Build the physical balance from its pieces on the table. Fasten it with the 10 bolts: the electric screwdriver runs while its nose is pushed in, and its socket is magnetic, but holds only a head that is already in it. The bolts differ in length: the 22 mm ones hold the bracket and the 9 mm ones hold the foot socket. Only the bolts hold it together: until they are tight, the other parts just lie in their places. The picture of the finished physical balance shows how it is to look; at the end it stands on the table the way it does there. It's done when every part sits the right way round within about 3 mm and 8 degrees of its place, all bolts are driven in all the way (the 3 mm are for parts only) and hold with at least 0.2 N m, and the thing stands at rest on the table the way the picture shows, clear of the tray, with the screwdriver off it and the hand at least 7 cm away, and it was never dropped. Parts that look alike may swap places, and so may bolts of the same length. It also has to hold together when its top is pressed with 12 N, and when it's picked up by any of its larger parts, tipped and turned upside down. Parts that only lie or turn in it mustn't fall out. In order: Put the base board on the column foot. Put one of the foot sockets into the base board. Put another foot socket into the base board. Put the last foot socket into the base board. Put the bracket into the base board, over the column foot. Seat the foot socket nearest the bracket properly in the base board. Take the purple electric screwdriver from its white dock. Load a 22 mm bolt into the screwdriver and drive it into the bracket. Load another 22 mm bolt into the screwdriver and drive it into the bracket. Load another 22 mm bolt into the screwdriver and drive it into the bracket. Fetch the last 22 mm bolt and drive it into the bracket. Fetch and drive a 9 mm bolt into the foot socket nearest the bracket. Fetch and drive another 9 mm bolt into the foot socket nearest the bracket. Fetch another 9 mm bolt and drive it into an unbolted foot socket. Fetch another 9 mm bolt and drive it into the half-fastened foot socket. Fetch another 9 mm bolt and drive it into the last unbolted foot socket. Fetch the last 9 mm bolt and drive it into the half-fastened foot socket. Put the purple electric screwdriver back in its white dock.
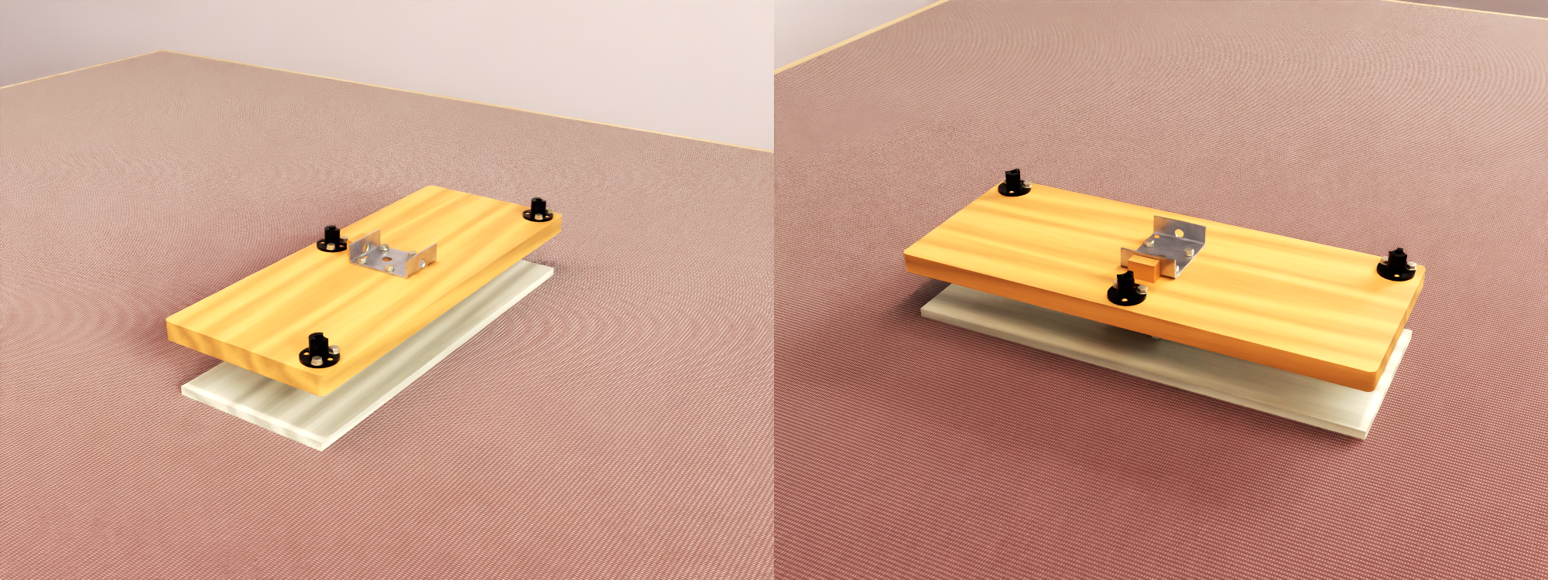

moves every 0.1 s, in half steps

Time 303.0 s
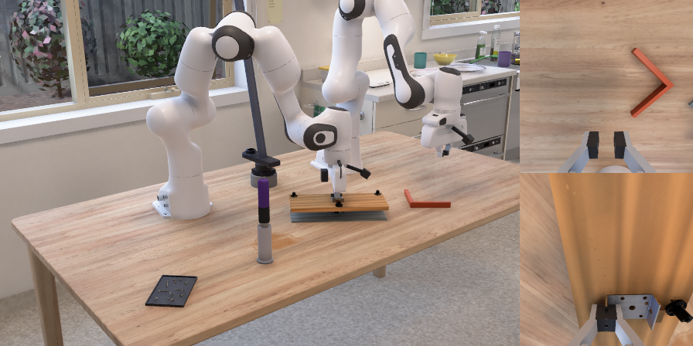C518 R560681722500600497500497400000e481547706 L654658753499600500419499442016e595532821

R500502500500500500509
hold
hold
hold
hold
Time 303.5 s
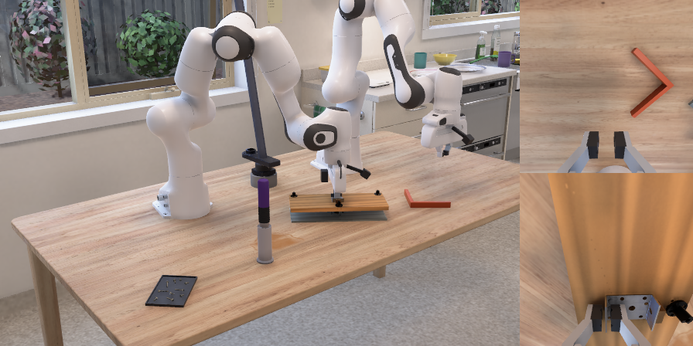C518 R559681722500600497500497400009e481547706 L654658753499600500419499442016e595532820

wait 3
R499486502503500499500
R499468502504500500500
R495444496504512500500
R490430487502528501500
R482430472500544500500
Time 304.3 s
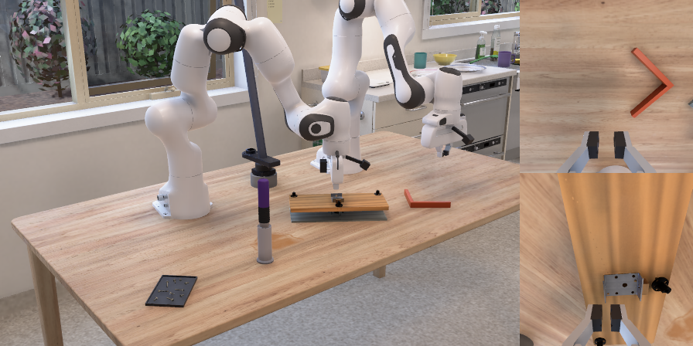C518 R558671721501600499491499400009e473542710 L654659753499600500419499442016e595532820

R473440457500556500540
R465450450502562501540 L489500495500508500500
R462456448501562503540 L473502486500518500500
R461458445499562502540 L449504473500532500500
R463456444499562502534 L429506464500546500500
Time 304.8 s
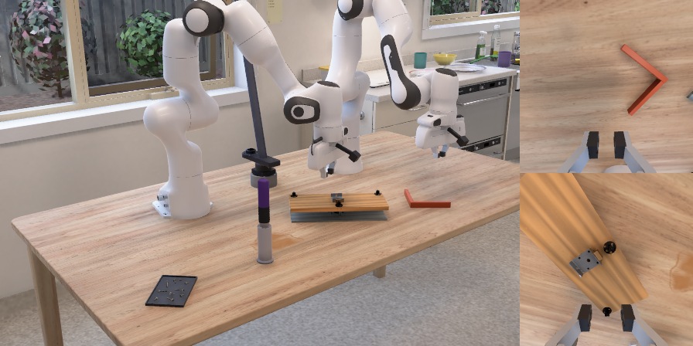C518 R549657708500600500440500420039e459533722 L649659750499600500412499453016e594532820

R463454444499562502500 L416508458501554498500
R463454446500560500500 L412508457500558500500
R461454445500560500500 L412506452500560500500
R461456445499560502500 L413506450500562500500
R463456446499562502500 L409510449500562500500
